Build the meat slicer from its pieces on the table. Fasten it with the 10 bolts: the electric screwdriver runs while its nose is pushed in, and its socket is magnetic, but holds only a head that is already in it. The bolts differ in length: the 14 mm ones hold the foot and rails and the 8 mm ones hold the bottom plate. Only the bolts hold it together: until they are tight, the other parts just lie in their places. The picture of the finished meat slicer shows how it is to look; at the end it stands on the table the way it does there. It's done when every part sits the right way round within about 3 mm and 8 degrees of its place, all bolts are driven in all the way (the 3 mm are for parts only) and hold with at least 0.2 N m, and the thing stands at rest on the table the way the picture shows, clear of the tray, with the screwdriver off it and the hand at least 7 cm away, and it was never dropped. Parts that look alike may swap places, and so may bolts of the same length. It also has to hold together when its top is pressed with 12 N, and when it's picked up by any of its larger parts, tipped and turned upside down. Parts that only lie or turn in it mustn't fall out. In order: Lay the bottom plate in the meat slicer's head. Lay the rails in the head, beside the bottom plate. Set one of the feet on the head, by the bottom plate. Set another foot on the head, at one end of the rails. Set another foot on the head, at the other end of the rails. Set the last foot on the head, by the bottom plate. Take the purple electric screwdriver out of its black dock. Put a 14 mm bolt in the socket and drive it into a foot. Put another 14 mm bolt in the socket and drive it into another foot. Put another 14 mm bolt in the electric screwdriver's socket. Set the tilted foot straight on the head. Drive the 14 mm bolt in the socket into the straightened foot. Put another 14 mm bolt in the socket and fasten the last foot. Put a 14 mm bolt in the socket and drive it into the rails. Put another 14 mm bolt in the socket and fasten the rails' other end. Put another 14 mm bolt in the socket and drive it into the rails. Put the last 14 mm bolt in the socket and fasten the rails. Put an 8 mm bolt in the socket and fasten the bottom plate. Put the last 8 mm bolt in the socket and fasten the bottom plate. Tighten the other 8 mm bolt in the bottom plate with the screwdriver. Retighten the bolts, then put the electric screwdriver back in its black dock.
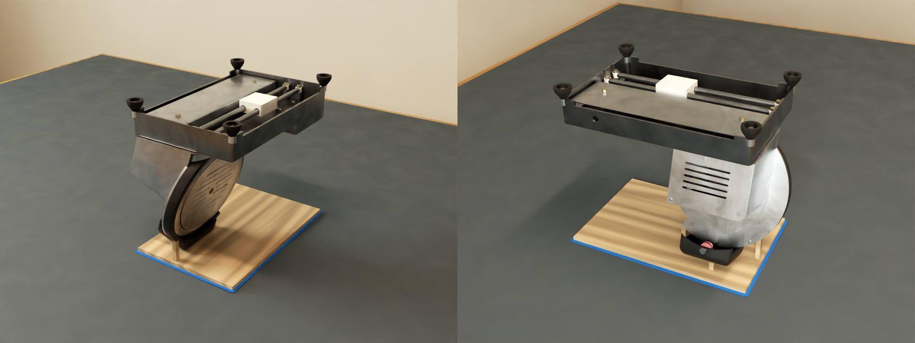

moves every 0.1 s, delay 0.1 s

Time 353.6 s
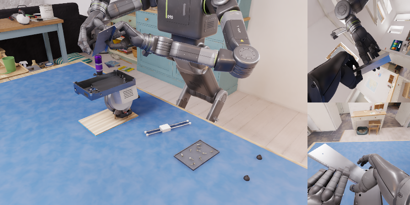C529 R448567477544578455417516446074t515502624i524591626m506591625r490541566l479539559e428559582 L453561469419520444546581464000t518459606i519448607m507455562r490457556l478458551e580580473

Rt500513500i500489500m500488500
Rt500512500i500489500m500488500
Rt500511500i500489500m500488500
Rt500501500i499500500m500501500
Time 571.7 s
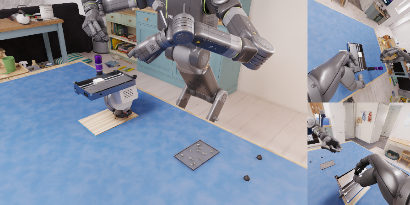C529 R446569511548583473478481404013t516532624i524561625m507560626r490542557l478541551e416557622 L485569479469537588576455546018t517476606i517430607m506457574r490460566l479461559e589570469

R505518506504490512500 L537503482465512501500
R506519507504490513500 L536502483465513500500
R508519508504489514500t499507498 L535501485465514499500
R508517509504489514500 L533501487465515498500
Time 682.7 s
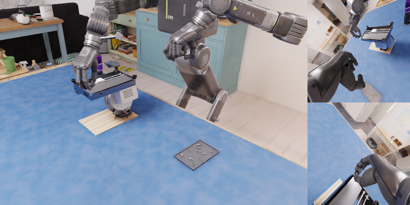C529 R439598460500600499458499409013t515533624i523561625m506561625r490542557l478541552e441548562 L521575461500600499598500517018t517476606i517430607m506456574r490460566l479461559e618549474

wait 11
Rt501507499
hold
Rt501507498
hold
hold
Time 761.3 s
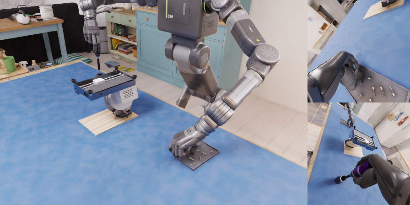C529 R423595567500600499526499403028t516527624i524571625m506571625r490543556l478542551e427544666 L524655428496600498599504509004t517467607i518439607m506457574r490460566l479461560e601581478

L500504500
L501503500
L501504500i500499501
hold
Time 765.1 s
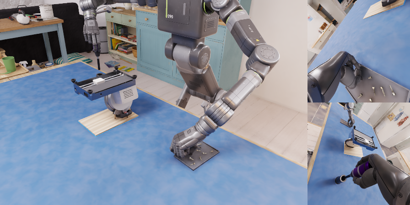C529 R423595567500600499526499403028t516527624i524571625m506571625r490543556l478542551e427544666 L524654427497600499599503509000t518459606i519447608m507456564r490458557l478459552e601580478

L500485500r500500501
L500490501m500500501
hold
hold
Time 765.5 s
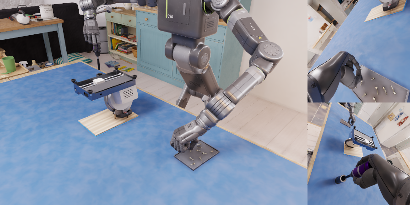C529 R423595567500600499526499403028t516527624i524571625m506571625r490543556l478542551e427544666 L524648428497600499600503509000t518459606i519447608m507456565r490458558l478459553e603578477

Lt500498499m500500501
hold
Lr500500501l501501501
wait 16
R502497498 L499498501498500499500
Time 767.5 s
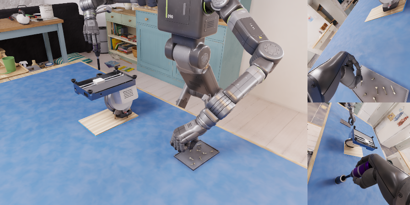C529 R423595567500600499526499403028t516527624i524571625m506571625r490543556l478542551e427544666 L524648428497600499600503509000t518459606i519447608m507456567r490458560l479460554e603578477

R506495493501500499500 L497495504496501498500
R512492485503500498500 L494491509492502496500
R519488477505500497500 L490486514488504493500i500502499
R525484469506499497500 L486482520483505492500
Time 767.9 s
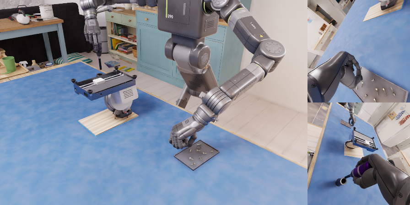C529 R426593563502600502526501403028t516527624i524571625m506571625r490543556l478542551e425545663 L523646430501600491600500508000t518459606i519447608m507456567r490458560l479460554e604576477

R531480465507499497500 L483478526479506492500
R535478464507498499500 L483478530476507493500t501498499
R537476467507496502500e484495446 L482478532474508495500
R538477471506494504500 L484481533474508498500i501503498
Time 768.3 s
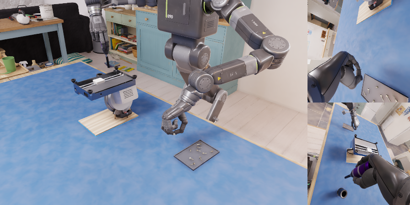C529 R439586550505599511528510404028t515527624i524571625m506571625r490543556l478542551e418548645 L516638439509592462599490500000t518459606i519447608m507456567r490458560l479460554e607572476

R539477474505493506500 L485483535473509502500
R541479475503493507500 L487485536473509505500
R543480474501493507500 L489488537474509507500
R544483472500493506500 L491490537476509508500
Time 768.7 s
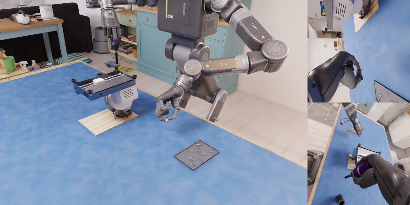C529 R454578539495598518536518408028t515527624i524571625m506571625r490543556l478542551e414544623 L510631451500573431599492492000t518459606i520447608m507456567r490458560l479460554e609577480

R544486469498494505500e508486444 L493492536477509508500
R543490465497495503500 L495493535480509508500
R542493463496496500500 L497494532483508507500i500502499
R541496461495498498500 L498495530485508506500
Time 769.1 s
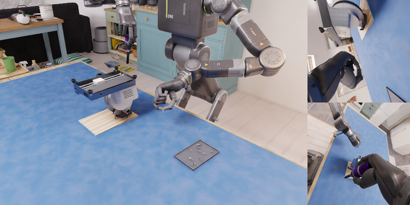C529 R472574526488598515542519411028t515527624i524571625m506571625r490543556l478542551e417539601 L507627465484549414598499481000t518459606i520447608m507456567r490458560l479460554e613586488

R539498461495499497500 L499495529487508505500
R537500460495499496500e521501459 L500495527489508504500e507505510
R536501459494500495500 L500496525491507503500
R535502458493501495500 L500496523492507502500
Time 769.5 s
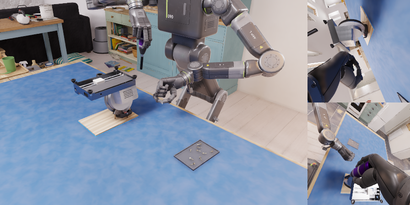C529 R487574510492599510544512411028t515527624i524571625m506571625r490543556l478542551e425539582 L506625475472533410596502471000t518459606i519447608m507456567r490458560l479460554e616590494

R534502458494501494500 L500496523492507502500
R530504462494500494500 L501496522493507502500
R525508468495501495500 L501497520494506501500t500497498
R517513478496501496500 L501497515496505501500
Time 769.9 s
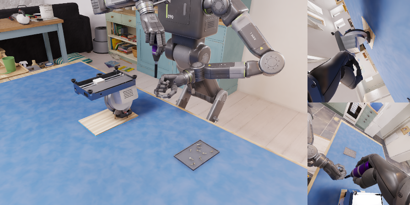C529 R501576493499600502544502410028t515527624i524571625m506571625r490543556l478542551e434542569 L506624484463523410592501462000t518459606i519447608m507456567r490458560l479460554e618591497

R510517487 L500498511497504501500
R503518494498500499500e503510498 L500498507
R500517498 L500499504499501500500
R499514501
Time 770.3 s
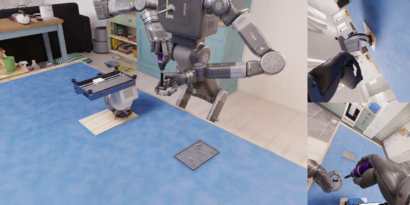C529 R505583487502600500543499410028t515527624i524571625m506571625r490543556l478542551e439547564 L506623488458520411591500458000t518459606i519447608m507456567r490458560l479460554e620591498

R500509501
R500504501 L499499500
R500501501
hold
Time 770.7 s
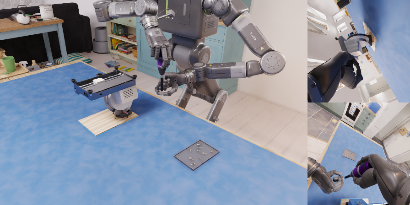C529 R505587487502600499543499410028t515527624i524571625m506571625r490543556l478542551e439549565 L506623487458520411590500457000t518459606i519447608m507456567r490458560l479460554e620591498

hold
hold
hold
hold
hold
hold
hold
hold
hold
hold
hold
hold
hold
hold
hold
Rt503531488
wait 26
R499498502500499500500
R499499503500493500500
R500500505500488500500
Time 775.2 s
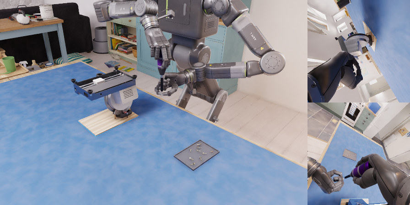C529 R505587487502600499544499410028t515527624i524571625m506571625r490543556l478542551e439550565 L506623487458520411590500457000t518459606i519447608m507456567r490458560l479460554e620591498

R500502505500485500500
R500502505500484500500
R499502503500484499500 L500498501
R499501502500484499500m499485494
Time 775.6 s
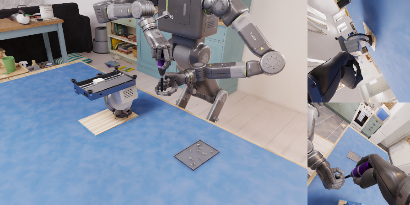C529 R505588489502600500560499420028t515527624i524571625m506571625r490543556l478542551e438551566 L506623487458520411590500457000t518459606i519447608m507456567r490458560l479460554e620591498

R499500501500484500500
R500500501500486500500
R501500500500491500500
R501499500i499484495
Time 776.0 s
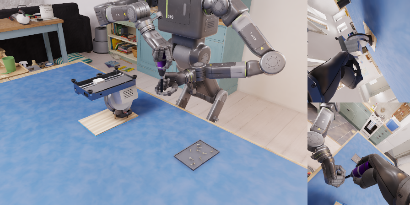C529 R505589489502600500575499434028t515527624i523571625m505571625r490543556l478542551e439553565 L506623487458520411591500457000t518459606i519447608m507456567r490458560l479460554e620591498

R501498502
R500498503
R499498503
R498499502
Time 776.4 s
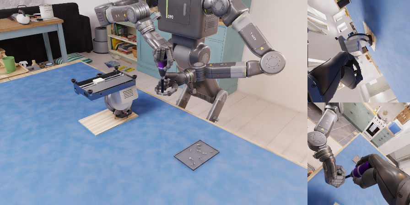C529 R506590489502600500577499437028t515527624i525571625m505570625r490543556l478542551e440554565 L506623487458520411590500457000t518459606i519447608m507456567r490458560l479460554e620591498

R498499502500497500500
R498499501499496500500
R498498500500502500500
R499498499500507500500
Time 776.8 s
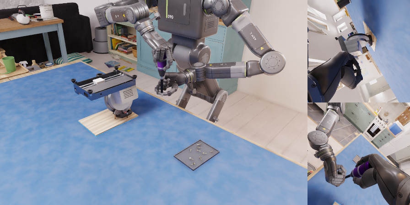C529 R505590489502600500579498439028t515527624i525571625m505570625r490543556l478542551e440554565 L506623487458520411590500457000t518459606i519447608m507456567r490458560l479460554e620591498

R500499499500500500500
R501499500500490500500
R502498501500485500500
R502498501500485500500
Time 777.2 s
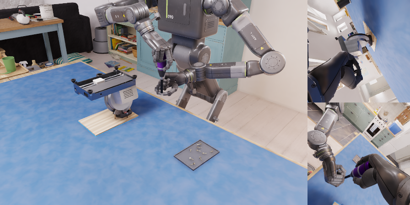C529 R505590489502600500580499440028t515527624i525571625m505570625r490543556l478542551e441554564 L506623487458520411591500457000t518459606i519447608m507456567r490458560l479460554e620591498

R501499502500486500500
R500498503499489499500
R499498504499501499500
R498498503500512500500
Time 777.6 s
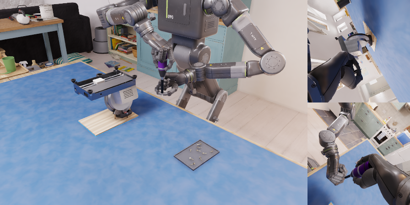C529 R506590489502600501590498456028t515527624i525571625m505570625r490543556l478542551e443555562 L506623487458520411591500457000t518459606i519447608m507456567r490458560l479460554e620591498

R498499502500519500500
R498498501500521500500
R499498500500521500500i497484495
R500499500500520500500
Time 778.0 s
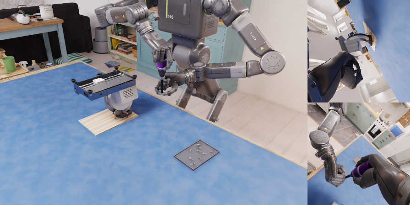C529 R505590489502600500578498438028t515527624i525571625m505570625r490543556l478542551e440555565 L506623487458520411590500457000t518459606i519447608m507456567r490458560l479460554e620591498

R501499500500518500500
R500498501500513500500
R500498501500500500500
R500498501500488500500
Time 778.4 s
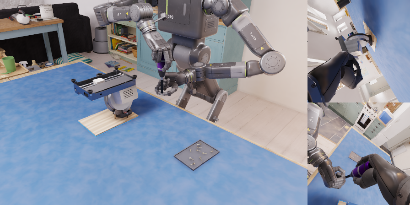C529 R505590489502600500561499421028t515527624i524571625m505570625r490543556l478542551e438554566 L506623487458520411591500457000t518459606i519446608m507456567r490458560l479460554e620591498

R500499501500481500500
R500499501500479500500
R500499501499479500500
R500498502499480500500 Lt499498499
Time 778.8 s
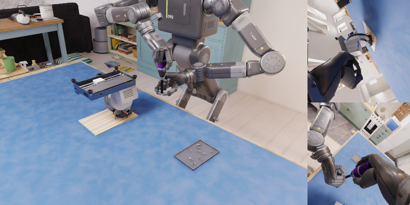C529 R505590489502600500576499435028t515527624i524571625m505570625r490543556l478542551e440555565 L506623487458520411590500457000t518459606i519446609m507456567r490458560l479460554e620591498

R499498502500483500500
R499498501500489500500
R499499501500503500500
R500499501500513500500 Lt500498499
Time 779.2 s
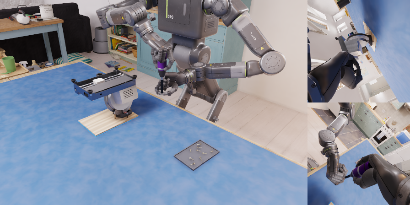C529 R505590489502600500589498454028t515527624i524571625m505570625r490543556l478542551e443556563 L506623487458520411591500457000t518459606i519446608m507456567r490458560l479460554e620591498

R500499501500512500500
Li500503498
R500499501
hold
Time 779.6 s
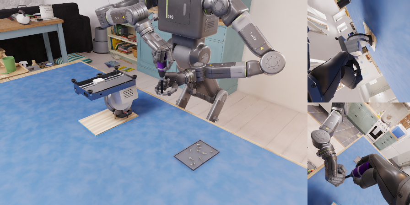C529 R505590489502600500582499443028t515527624i524571625m505570625r490543556l478542551e441556564 L506623487458520411590500457000t518459606i519446608m507456567r490458560l479460554e620591498

hold
hold
Re528555499
hold
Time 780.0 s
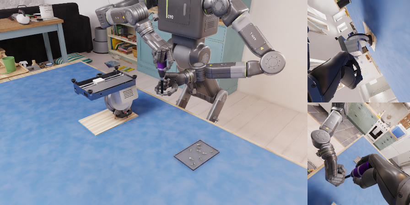C529 R505590489502600500583499444028t515527624i524571625m505570625r490543556l478542551e441556564 L506623487458520411590500457000t518459606i519446608m507456567r490458560l479460554e620591498

Rm501486495
hold
hold
L499500501
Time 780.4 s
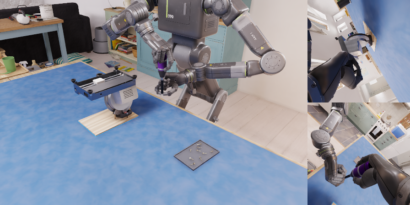C529 R505591489502600500582498443028t515527624i524571625m506571625r490543556l478542551e448570564 L506623487458520411590500457000t518459606i519446608m507456567r490458560l479460554e620591499

Rm500485495 L500501501
L500502501
L500503501
L500504501
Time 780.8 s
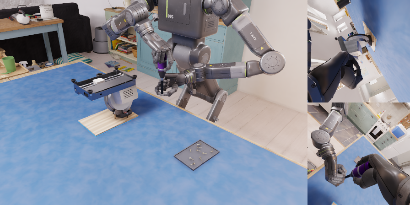C529 R505591489502600500582499443028t515527624i524571625m506571625r490543556l478542551e448570564 L506624487458520411590500457000t518459606i519446608m507456567r490458560l479460554e620591499

L500505502
L500506502
L500506503
L501505504
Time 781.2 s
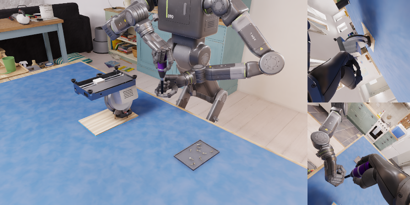C529 R505591489502600500582499443028t515527624i524571625m506571625r490543556l478542551e448570564 L506626488458520411591500457000t517459606i519447608m507456567r490458560l479460554e620592500

L502504506
L502503505
hold
hold
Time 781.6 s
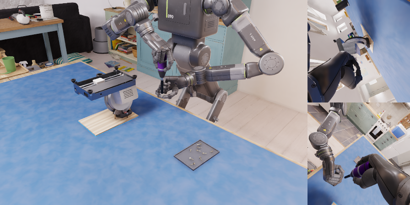C529 R505591489502600500582499443028t515527624i524571625m506571625r490543556l478542551e448570564 L507628489458520411590500457000t517459606i519447608m507456567r490458560l479460554e620592501

hold
hold
hold
hold
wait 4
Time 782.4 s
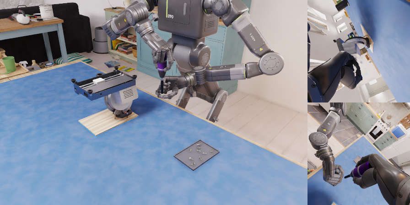C529 R505591489502600500582499443028t515527624i524571625m506571625r490543556l478542551e448570564 L507628489458520411590500457000t517459606i519447608m507456567r490458560l479460554e620592501

hold
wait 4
Rt504531488
hold
hold
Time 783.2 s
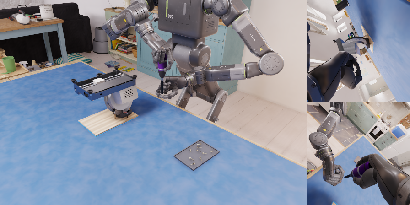C529 R505591489502600500582499443028t516527624i524571625m506571625r490543556l478542551e448570564 L507628489458520411590500457000t517459606i519447608m507456567r490458560l479460554e620592501

Rt503531488
hold
hold
Rt502531488
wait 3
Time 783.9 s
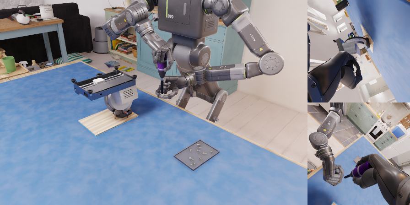C529 R505591489502600500582499443028t516527624i524571625m506570625r490543556l478542551e448570564 L507628489458520411590500457000t517459606i519447608m507456567r490458560l479460554e620592501

hold
hold
hold
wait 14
Rt501531488
